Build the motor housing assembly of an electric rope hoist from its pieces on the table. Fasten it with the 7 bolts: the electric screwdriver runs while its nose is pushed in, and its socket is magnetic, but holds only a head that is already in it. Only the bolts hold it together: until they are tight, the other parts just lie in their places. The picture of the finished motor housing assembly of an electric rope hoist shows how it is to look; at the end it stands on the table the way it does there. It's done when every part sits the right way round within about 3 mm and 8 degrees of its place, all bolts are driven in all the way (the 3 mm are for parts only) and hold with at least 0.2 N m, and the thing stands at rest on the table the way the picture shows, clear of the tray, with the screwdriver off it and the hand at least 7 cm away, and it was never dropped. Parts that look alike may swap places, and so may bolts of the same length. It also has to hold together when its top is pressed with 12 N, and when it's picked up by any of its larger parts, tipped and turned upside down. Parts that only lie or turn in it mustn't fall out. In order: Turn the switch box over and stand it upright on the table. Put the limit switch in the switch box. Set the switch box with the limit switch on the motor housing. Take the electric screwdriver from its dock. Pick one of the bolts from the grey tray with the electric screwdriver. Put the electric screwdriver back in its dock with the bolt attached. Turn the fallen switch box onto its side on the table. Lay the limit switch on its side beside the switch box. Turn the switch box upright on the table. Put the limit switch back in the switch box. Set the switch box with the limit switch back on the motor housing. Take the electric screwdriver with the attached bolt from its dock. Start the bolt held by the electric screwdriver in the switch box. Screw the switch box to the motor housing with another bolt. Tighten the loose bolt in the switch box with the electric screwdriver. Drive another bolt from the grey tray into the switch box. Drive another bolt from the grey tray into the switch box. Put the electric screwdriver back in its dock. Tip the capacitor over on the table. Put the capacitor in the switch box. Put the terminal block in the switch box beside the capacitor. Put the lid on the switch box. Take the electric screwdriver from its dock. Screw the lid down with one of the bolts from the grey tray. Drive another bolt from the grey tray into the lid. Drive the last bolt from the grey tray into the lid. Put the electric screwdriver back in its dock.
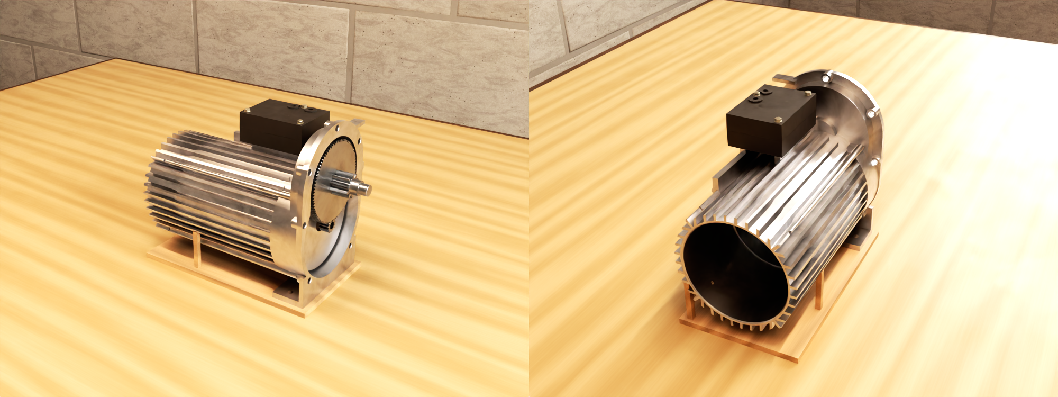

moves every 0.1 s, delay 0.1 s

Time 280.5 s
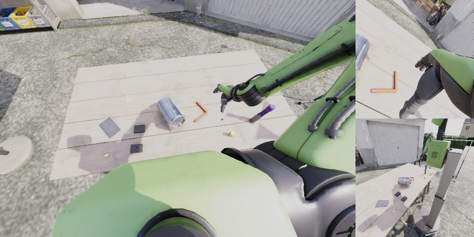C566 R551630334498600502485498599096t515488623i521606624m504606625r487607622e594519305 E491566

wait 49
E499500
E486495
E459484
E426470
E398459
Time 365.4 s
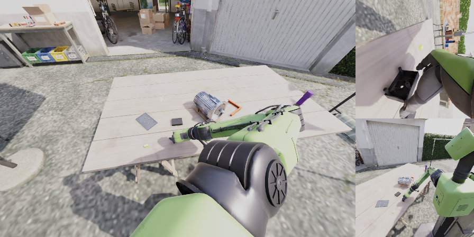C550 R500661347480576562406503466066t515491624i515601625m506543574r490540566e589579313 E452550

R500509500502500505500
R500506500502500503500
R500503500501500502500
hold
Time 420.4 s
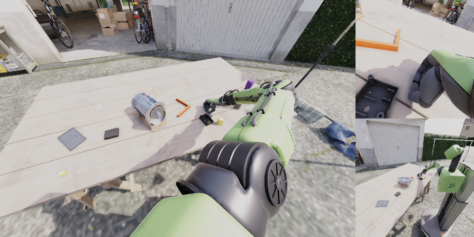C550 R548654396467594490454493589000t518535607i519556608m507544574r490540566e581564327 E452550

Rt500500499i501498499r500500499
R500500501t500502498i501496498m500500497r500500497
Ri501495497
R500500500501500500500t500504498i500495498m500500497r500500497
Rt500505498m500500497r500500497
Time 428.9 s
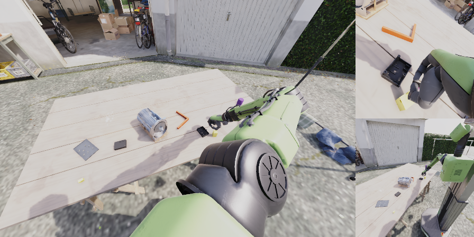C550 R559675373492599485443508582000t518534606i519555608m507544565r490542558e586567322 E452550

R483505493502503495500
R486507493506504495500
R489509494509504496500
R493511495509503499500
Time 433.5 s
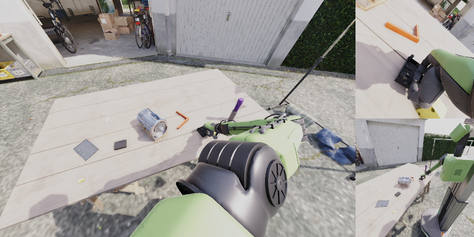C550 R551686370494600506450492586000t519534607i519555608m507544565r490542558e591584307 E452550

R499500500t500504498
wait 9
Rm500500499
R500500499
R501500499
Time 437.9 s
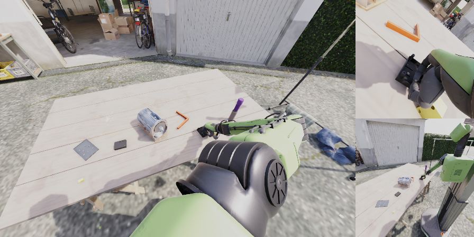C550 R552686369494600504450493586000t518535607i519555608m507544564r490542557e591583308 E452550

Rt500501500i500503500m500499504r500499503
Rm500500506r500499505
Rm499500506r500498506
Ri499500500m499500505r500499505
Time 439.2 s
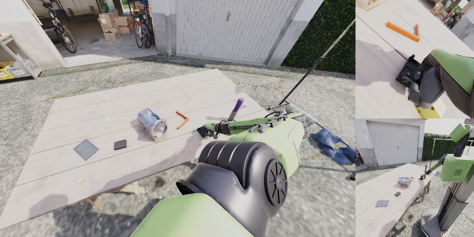C550 R552685368495600503449495586004t517533607i518560608m506544574r490540566e591582308 E452550

R501484502493499498500i500501500
R502482503489498498500
R504483505488496501500
R508486507489495505500
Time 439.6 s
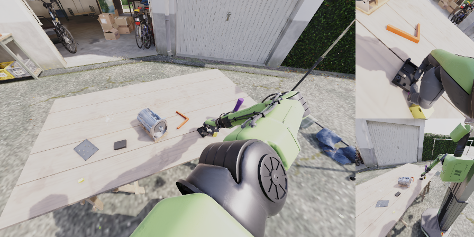C550 R552678369498600491447507584005t517532607i518561608m506544574r490540566e587569319 E452550

R509490505493496506500
R506495502497497504500
hold
hold
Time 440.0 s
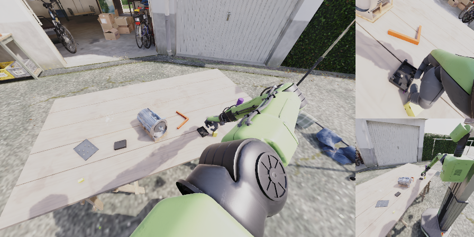C550 R555674371492598482442510581005t517532607i518561608m506544574r490540566e584565323 E452550

hold
hold
Rt500502498i499501504
Rt501506492i499493511
Rt502510484i499489515
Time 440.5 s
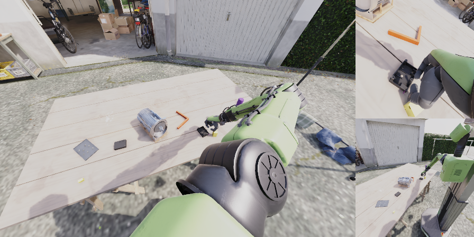C550 R555674371492598482442510581005t517533606i518562609m506544574r490540566e584565323 E452550

Rt503510480i500487510
Rt502506484
Rt501502490
hold
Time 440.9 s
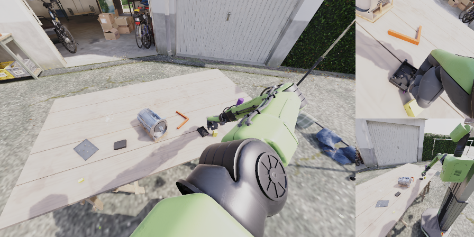C550 R555674371492598482442510581000t520544585i517550625m506544574r490540566e585565323 E452550

Rt501500498
hold
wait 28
R498500499
R496501497
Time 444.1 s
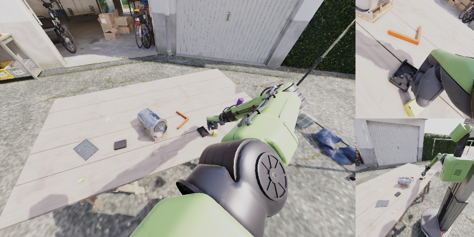C550 R555674371492598482442510581000t521544581i517548625m506544574r490540566e584565323 E452550

R496504496502501500500
R497507496505502500500
R498509496507502501500
R499511497508502502500
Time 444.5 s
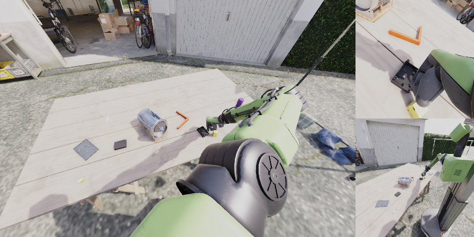C550 R554676369491599485443507582000t521544581i517548625m506544574r490540566e586567321 E452550

R499510498506502501500
R499505499
hold
R499500500500500501500
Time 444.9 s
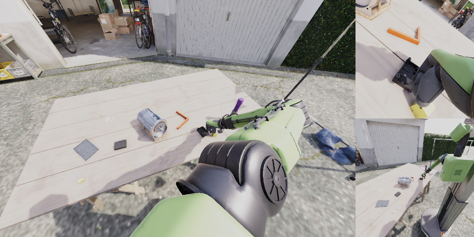C550 R553680369490599494445500583000t521544581i517548625m506544574r490540566e589574315 E452550

R499500500
R500500500500500500500
hold
hold
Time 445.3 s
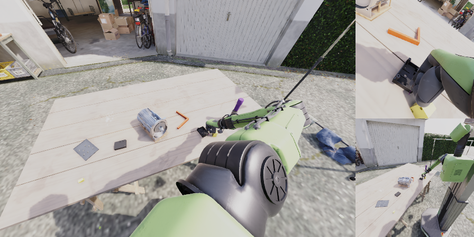C550 R553680369489599494445499583000t521544581i517548625m506544574r490540566e589574315 E452550

R500501500500500500500
R500503500501501500500
R501505499502501501500
R501504499502500501500
R501502500502500500500
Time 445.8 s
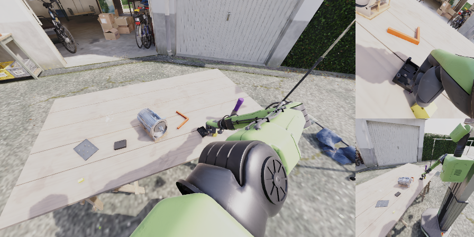C550 R553681369489599495445498584000t521544581i517548625m506544574r490540566e590576313 E452550

R500502500502501500500
R499502500
R500502500
R500502500501500500500
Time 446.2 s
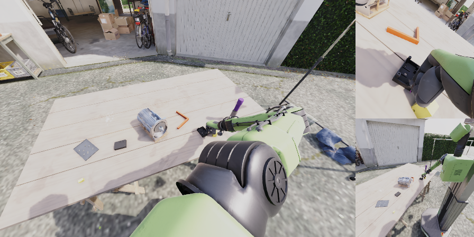C550 R553683369488599498446495584000t521544581i517548625m506544574r490540566e590578311 E452550

hold
R500500499500500500500i500499500
hold
Ri500499500
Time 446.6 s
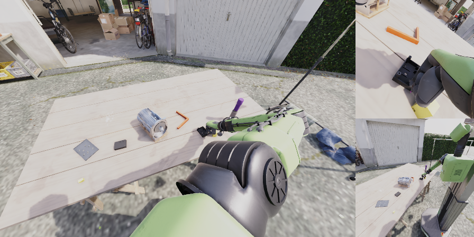C550 R553683369488599499446495584000t521544581i517548624m506544574r490540566e591579311 E452550

Ri500501500
hold
Ri500499500
Ri500500501
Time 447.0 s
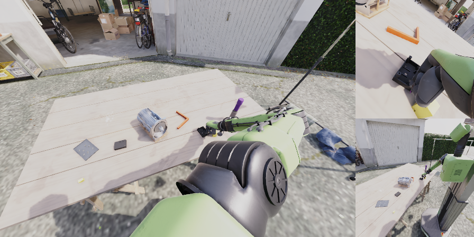C550 R553683369488599499446495584000t521544581i517548624m506544574r490540566e591579311 E452550

Ri500499500
R500496500498499500500i500501500
R500491501496499499500
R499486502493498498500
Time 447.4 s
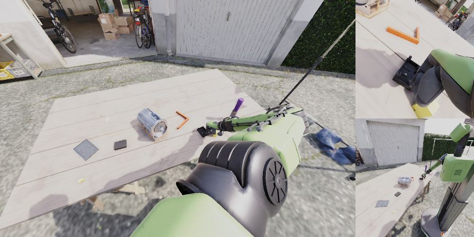C550 R553682369488599498446496584000t521544581i517547624m506544574r490540566e590578311 E452550

R500483503490497498500i500502501
R505481508489496499500i500502501
R512481514491496500500
R519482518495498500500
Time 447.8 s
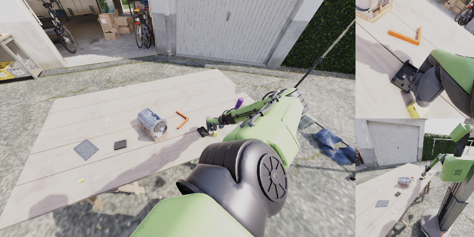C550 R555675370491598484442508581000t521544581i518547624m506544574r490540566e586566322 E452550

R523484520
R515490513
R505496505
hold
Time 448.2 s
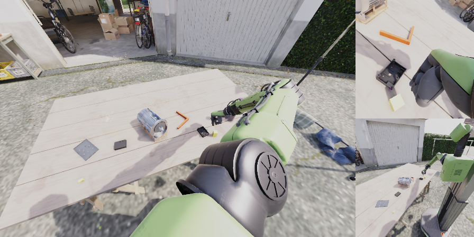C550 R562669377491597480441511580000t521544581i518548625m506544574r490540566e583563326 E452550

hold
hold
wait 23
Rt500500502i499503501m500500501
Rt499498518i499517504m499501512
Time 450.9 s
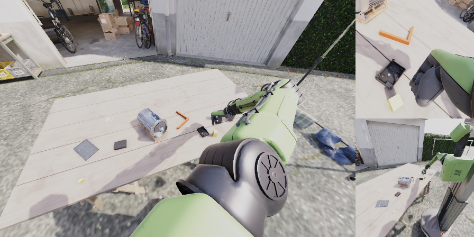C550 R562669378491598480441511580000t521544581i518548625m506544574r490540566e583563326 E452550

Rt497481538i501536504m498514534
Rt495458539i503543501m499537545
Rt495449522i505534498m501556535
Rt497465505i506523496m502540516
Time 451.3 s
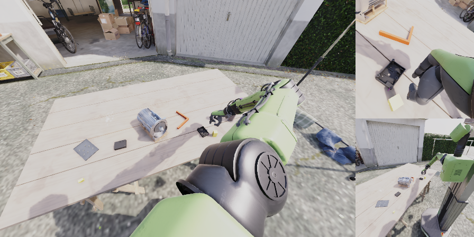C550 R562669378491598480441511580030t518525619i518581629m505558611r490540566e583563326 E452550

Rt499484498i504513497m501525502
Rt500494498m500511498
Rm500507499
hold
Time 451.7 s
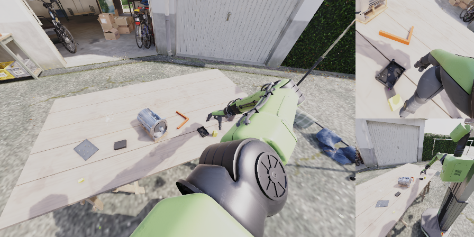C550 R562669378491598480441511580096t515490624i524604625m506604626r490540566e583563326 E452550

hold
hold
R497498501500498500500t500510502i500494501m500493500
R491494505501495500500i500490501m500488500
R484489509502491501500t500509501i500492500m500489500
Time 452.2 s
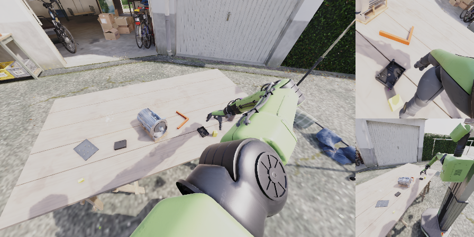C550 R562668378491598480440511579096t515490623i523601626m506605626r490540566e582563326 E452550

R477483512502486501500i500499499m500496500
R473480513502483500500t500502500i500500499m500498500
R471479512503483501500t500504501i500501500m500497500
R471479511503483501500t500510501i500497500m500494500r500501498
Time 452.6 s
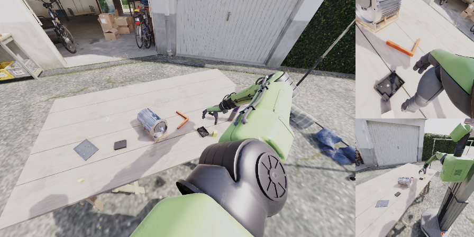C550 R553662383495598482426508566080t515499624i523594626m506595626r490540566e577559331 E452550

R473479509503483501500t500514500i500494500m500492499r500500497
R474479507503483501500m500495499r500500497
R473478507503483501500t500491499i500503499m500505500r500500502
R472478507503483500500r500500503
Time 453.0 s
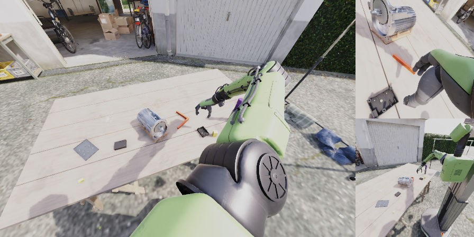C550 R541653387498599485411505545060t515512625i523589626m506587625r490540563e571553336 E452550

R472478506503483500500
R473477504502483501500
R474477503502483501500
R474477502503483501500
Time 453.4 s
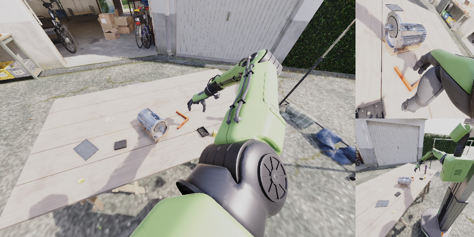C550 R530643389501599489402503520078t515500624i523594625m506593625r490540566e563547341 E452550

R474477501503483500500
R474477500503483500500
R474478499503483500500
R475478498502483500500
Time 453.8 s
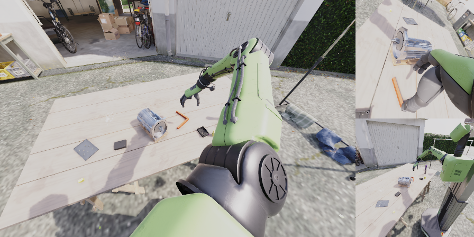C550 R519633391502600494400502494079t515500624i523594625m506593625r490540566e554541344 E452550

R475477497502483500500
R475477496502483501500
R476477495502483501500
R478478494502483500500
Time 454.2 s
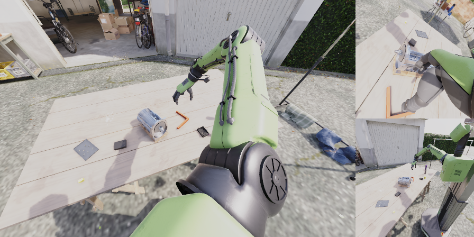C550 R508623390503600499405503468079t515500624i523594625m506593625r490540566e545534345 E452550

R478478493502483500500
R477477492502483500500
R478477491501483500500
R480479491501484500500
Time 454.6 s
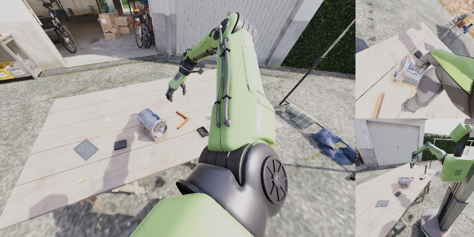C550 R498613387503600503417504445079t515500624i523594625m506593625r490540566e536527346 E452550

R484483492501487500500
R490489494500491500500
R496495497500496500500
R499499500500499500500
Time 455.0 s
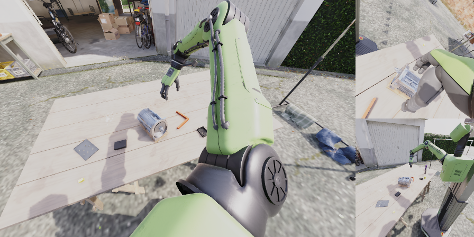C550 R491606384502600505430505429079t515500624i523594625m506593625r490540566e529523345 E452550

hold
R500500500
hold
R502500501 B500500493
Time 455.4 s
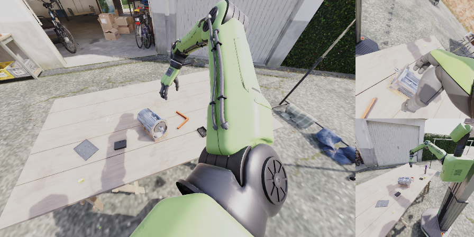C550 R491606384502600505430505429079t515500624i523594625m506593625r490540566e529522345 E452550

R509501504499502501500 B500500478
R522503509497504501500 B500500459
R533503512496506502500 B500500446
R534503512497506502500 B500500438
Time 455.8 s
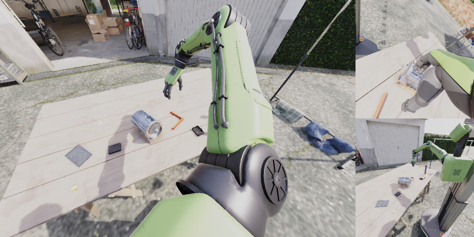C550 R497606387502600502427503431079t515500624i523594625m506594625r490540566e529525346 E452550

R525502508498504501500 B500500437
R511501503 B500500441
R497500499 B500500451
R484499495501498499500 B500500467
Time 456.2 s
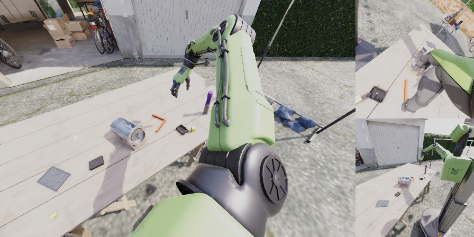C550 R505607390500600500424500435079t515500624i523594625m506594625r490540566e534529347 E452550

R472497492502495498500 B500500485
R466496488503494498500
R469496488503495499500
R481498491502496499500
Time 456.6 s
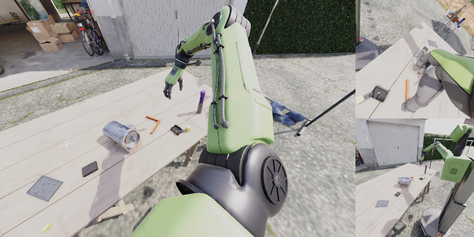C550 R494606386502600503428504430079t515500624i523594625m506594625r490540566e532525345 E452550

R493499496501498500500
R499500499
hold
hold
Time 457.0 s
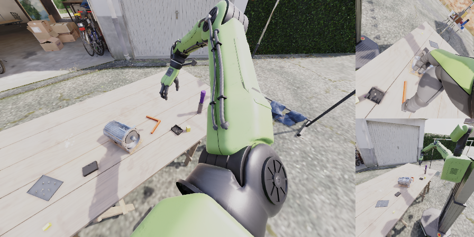C550 R491606384502600505430505429079t515500624i523594625m506594625r490540566e529522345 E452550

hold
hold
hold
hold
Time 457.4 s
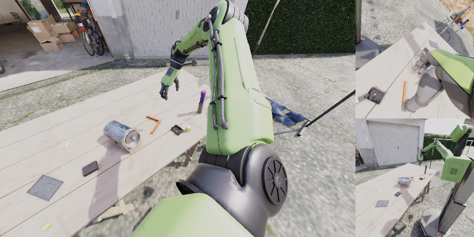C550 R491606384502600505430505429079t515500624i523594625m506594625r490540566e529522345 E452550

hold
R500498501
hold
hold
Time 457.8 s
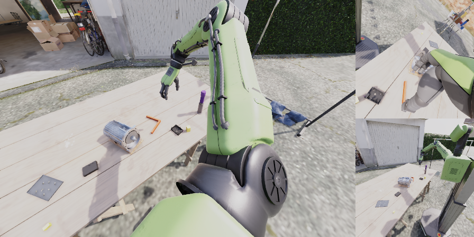C550 R491605385502600505430505429079t515500624i523594625m506594625r490540566e529522345 E452550

hold
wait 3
R500504500
R500511500
R500518500e500518500
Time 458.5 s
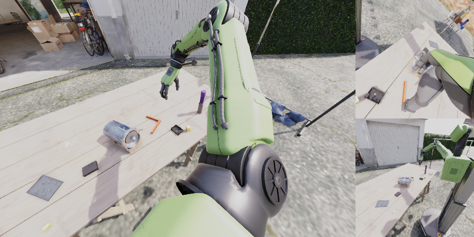C550 R491605385502600505430505429079t515500624i523594625m506594625r490540566e529522345 E452550

R499523500e499522500
R499528500e499527500
R500529500e500530500
R500527500e500531499
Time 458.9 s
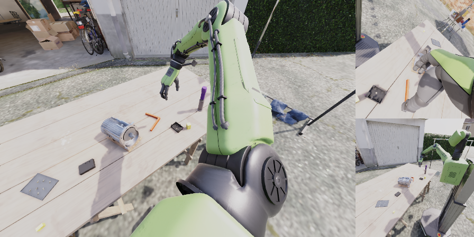C550 R491606384502600505430505429079t515500624i523594625m506594625r490540566e529523345 E452550

R499524501e500529499
R499518501e500525499
R499510500e500517499
R499503500
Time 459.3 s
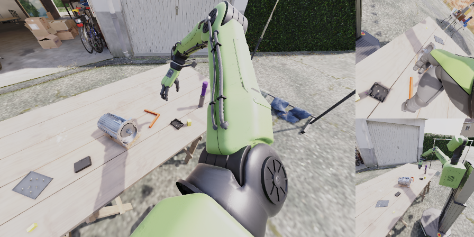C550 R491607385502600506430506429079t515500624i523594625m506594625r490540566e529523345 E452550

hold
hold
hold
hold
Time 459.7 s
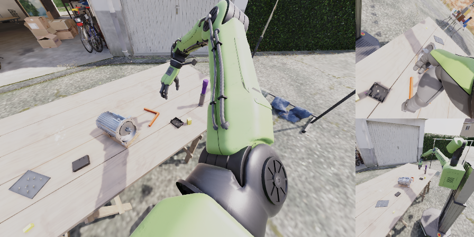C550 R491605385502600505430505429079t515500624i523594625m506594625r490540566e529522345 E452550

R500501500
R500505500
R500512500
R499518500e499518500
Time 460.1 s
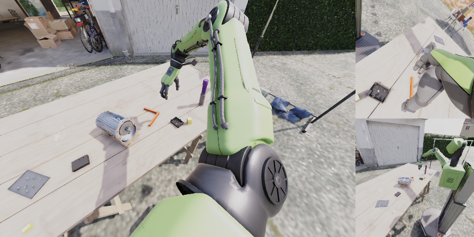C550 R491605385502600505430505429079t515500624i523594625m506594625r490540566e529521345 E452550

R499524500e499522500
R500528500e500527500
R500529500e500530500
R499527500e500530499
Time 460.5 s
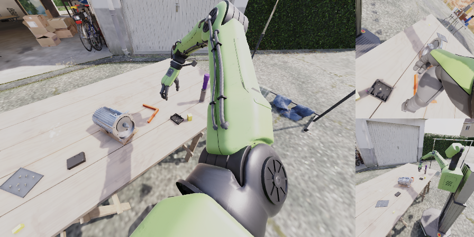C550 R491607385502600505430506429079t515500624i523594625m506594625r490540566e529522345 E452550

R499524500e500528499
R499517501e500524499
R499509501e500516499
hold
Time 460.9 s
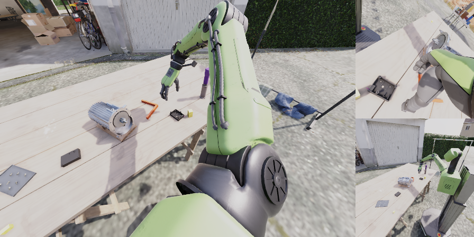C550 R491606385502600505430505429079t515500624i523594625m506594625r490540566e529522345 E452550

hold
hold
hold
hold
hold
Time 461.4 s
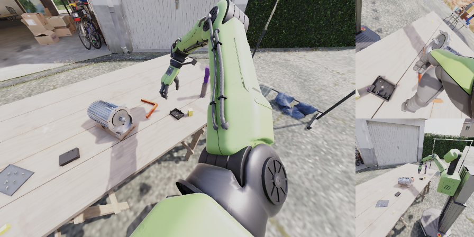C550 R491605385502600505430505429079t515500624i523594625m506594625r490540566e529522345 E452550

R500504500
R500510500e500509500
R500518500e500519500
R500524500e500525500
